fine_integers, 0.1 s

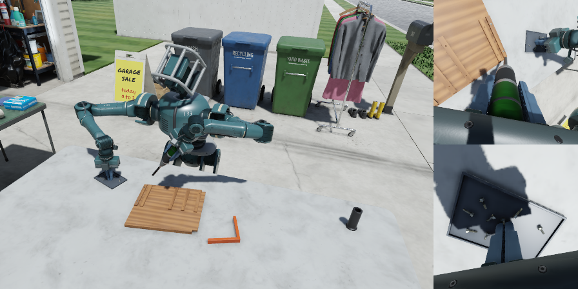R 366 -274 15, 0 0 -100, -30 95 0, 2. L 388 76 243, 0 -58 -82, -47 -72 51, 35. Base. Camera 1360 533 930, -83 -21 -51, -27 96 4
36600,-27399,1502,-4762,31036,-37,155,38837,7640,24307,24639,-6160,1920,3497,0,0,0

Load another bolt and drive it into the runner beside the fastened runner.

36599,-27406,1553,-4756,31024,-37,1,38801,7669,24435,24615,-6154,1926,0,-8,1,0
